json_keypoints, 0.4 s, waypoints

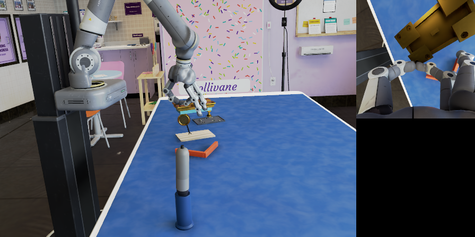R 417 95 169, -20 19 -96, 96 -14 -23, 0, tips 0 -12 158, 30 105 171, 0 9 159, -30 105 170. Base. Camera 780 -1210 504, -26 92 -28, 96 26 -6
{"arm": {"points": [441.3, 72.5, 284.5, 407.8, 96.1, 171.3, 427.1, 93.4, 166.8], "thumb": [0.0, -12.0, 157.6], "index": [30.3, 105.3, 170.7], "middle": [0.0, 8.9, 159.3], "ring": [-30.3, 105.2, 170.4]}, "base": [0.0, 0.0, 0.000]}

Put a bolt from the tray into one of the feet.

{"arm": {"points": [441.5, 72.4, 282.4, 407.9, 96.1, 169.2, 427.1, 93.3, 164.6], "thumb": [0.0, -9.5, 156.3], "middle": [0.0, 5.4, 158.0]}}
